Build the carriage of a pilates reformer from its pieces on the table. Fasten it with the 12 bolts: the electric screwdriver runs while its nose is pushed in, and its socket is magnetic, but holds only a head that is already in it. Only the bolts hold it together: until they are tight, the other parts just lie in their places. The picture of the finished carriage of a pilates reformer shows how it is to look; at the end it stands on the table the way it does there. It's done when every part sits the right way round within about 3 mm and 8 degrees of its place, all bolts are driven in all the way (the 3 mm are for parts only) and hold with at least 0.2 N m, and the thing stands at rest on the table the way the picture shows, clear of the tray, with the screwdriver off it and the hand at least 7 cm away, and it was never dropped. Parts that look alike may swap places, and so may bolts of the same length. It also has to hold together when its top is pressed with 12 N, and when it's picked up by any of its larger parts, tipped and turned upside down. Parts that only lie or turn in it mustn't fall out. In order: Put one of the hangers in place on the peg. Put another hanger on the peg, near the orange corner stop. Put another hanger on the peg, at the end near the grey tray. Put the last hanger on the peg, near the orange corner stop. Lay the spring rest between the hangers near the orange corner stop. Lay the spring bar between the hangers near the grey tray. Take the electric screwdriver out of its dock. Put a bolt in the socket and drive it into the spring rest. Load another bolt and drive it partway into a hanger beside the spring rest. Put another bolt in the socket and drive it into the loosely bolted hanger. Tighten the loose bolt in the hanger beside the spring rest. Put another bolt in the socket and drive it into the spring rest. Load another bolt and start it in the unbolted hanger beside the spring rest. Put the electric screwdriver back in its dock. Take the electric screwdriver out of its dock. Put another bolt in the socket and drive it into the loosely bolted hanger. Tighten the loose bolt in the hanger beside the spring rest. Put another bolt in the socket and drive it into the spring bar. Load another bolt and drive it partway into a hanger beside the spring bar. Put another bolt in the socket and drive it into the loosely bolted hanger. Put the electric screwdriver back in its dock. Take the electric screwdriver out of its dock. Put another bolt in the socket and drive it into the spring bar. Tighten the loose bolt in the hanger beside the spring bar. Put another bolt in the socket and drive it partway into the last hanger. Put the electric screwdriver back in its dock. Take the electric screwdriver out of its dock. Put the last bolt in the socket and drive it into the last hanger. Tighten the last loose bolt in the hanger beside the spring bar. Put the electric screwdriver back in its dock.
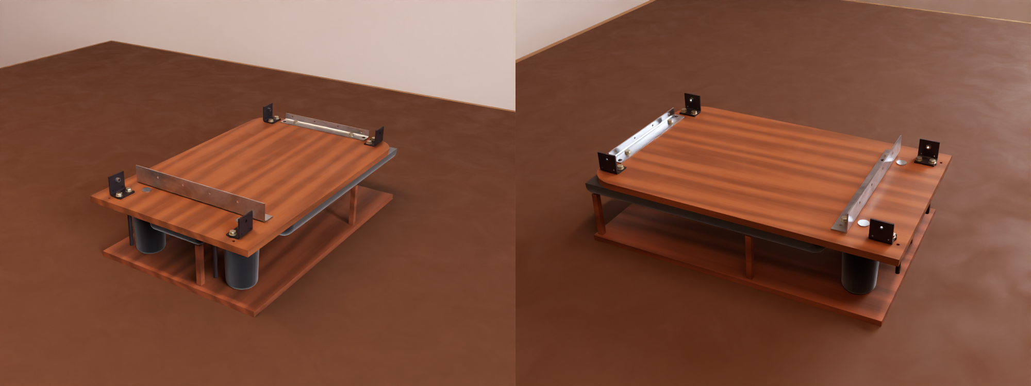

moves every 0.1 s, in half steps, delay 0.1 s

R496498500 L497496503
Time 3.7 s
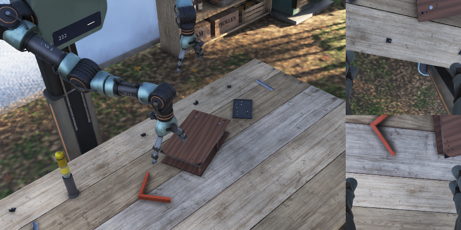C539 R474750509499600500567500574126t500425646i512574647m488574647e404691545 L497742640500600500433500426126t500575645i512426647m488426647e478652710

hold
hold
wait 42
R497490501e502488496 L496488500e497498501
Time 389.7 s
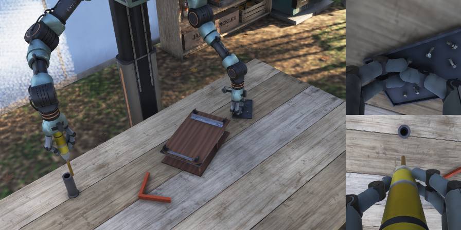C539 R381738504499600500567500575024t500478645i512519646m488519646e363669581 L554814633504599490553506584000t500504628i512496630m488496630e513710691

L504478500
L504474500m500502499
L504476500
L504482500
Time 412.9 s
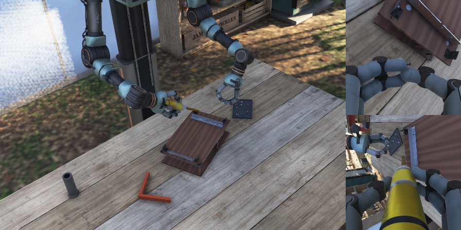C539 R486754580563558551458581459024t500478645i512519646m488519646e402710613 L535788619458583464410457506000t500505628i512495629m488495630e512711698

R572508562551534519500
R568520556548528520500
R558530548541524517500
R542536535526516511500
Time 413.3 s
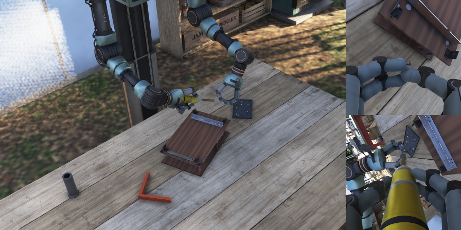C539 R502759592568548556442581501024t500478645i512519646m488519646e415711620 L535788619458583464410457506000t500505628i512495629m488495630e512711698

R520532519511506505500 L499498502
R506518511504502502500
R498504504
hold
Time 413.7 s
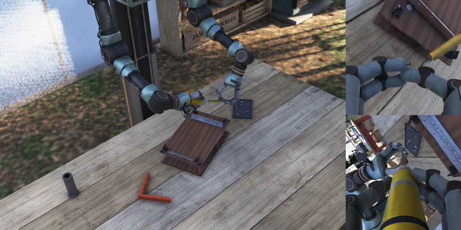C539 R505764594568546557440580507024t500478645i512519646m488519646e418711620 L535788619457583464410457506000t500505628i512495629m488495630e512711698

hold
hold
hold
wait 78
R503500503m500479492
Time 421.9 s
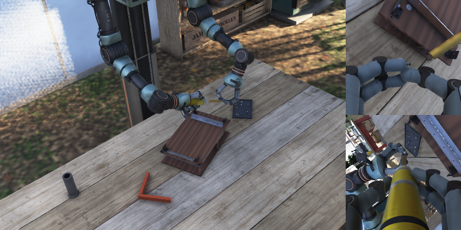C539 R505764594568546556440580507024t500478645i512519646m488519646e418711620 L535788619457583464410457506000t500505628i512495629m488495630e512711698

R509508504
R514512503
R515514506
R512512507
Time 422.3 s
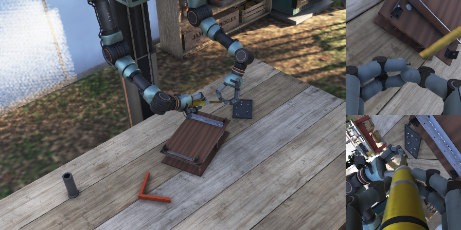C539 R508767595568546557440580507024t500478645i512519646m488519646e421711619 L535788619458583464410457506000t500505628i512495629m488495630e512711698

R508506508 L499496502
R504500506
hold
hold
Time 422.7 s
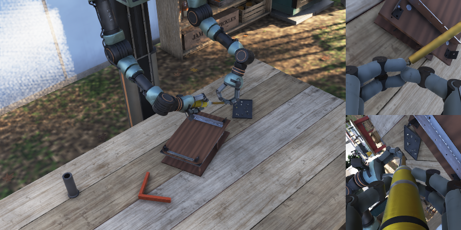C539 R509768596568546556440580507024t500478645i512519646m488519646e423711620 L535787619457583464410457506000t500505628i512495629m488495630e512711698

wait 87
R497496503
hold
R498498504
R501498503492496494500
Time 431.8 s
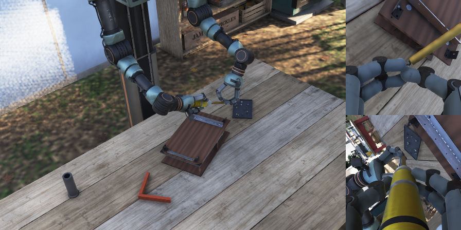C539 R509768596568546556440580507024t500478645i512519646m488519646e422711620 L535788619457583464410457506000t500505628i512495629m488495630e512711698

R503498503482490486500
R502498505477484482500
R500498504478484480500
R499498502478484480500
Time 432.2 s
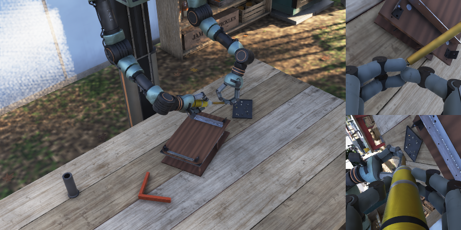C539 R510768596568546556449586491024t500478645i512519646m488519646e423711620 L535788620458583464410457506000t500505628i512495630m488495630e512711698

R499498502477484482500
R499498502475484481500
R499498502476484479500
R498498504478484480500
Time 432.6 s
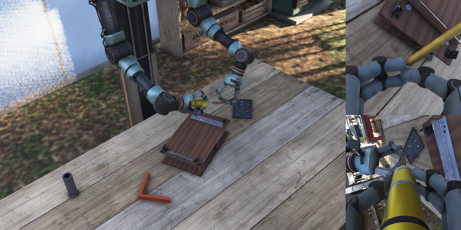C539 R510769597569546556465589470024t500478645i512519646m488519646e423711620 L535788619457583464410457506000t500505628i512495630m488495630e512711698

R499496502477486482500
R499496502492494492500
R499498502511508509500
R499498502522516520500
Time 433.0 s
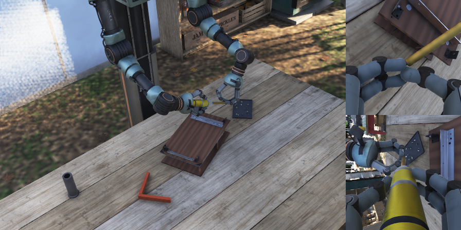C539 R510769597569546557474588461024t500478645i512519646m488519646e423711620 L535788620457583464410457506000t500505628i512495630m488495630e512711698

R499496502526518521500
R499496502526518521500
R499498502526518521500 L497498501
R499498502525518523500
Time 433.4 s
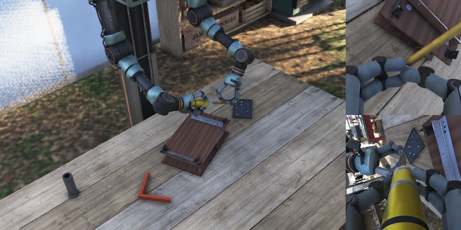C539 R510769597569546556456588482024t500478645i512519646m488519646e423711620 L535788619457583464410457506000t500505628i512495630m488495630e512711698

R499496502525518523500
R499496502526518521500
R499498502524518521500
R499498502524518521500
